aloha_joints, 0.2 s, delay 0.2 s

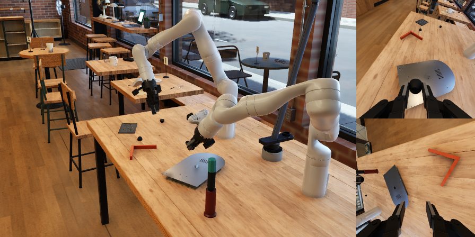R joints -5 30 29 97 -42 82 49, 479 -350 983, 0 55 -83, -1 -83 -55, 42. L joints -37 59 -78 104 25 38 37, 488 75 962, 0 -70 -71, -96 -19 19, 26. Camera 1146 1254 1576, -42 -84 -35, -90 44 0
[-0.647, 1.025, -1.361, 1.820, 0.441, 0.662, 0.649, 0.30, -0.090, 0.521, 0.505, 1.684, -0.733, 1.424, 0.847, 0.49]

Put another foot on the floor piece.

[-0.319, 0.808, -1.039, 1.746, 0.518, 0.783, 0.334, 0.00, -0.103, 0.531, 0.602, 1.693, -0.593, 1.299, 0.921, 0.49]
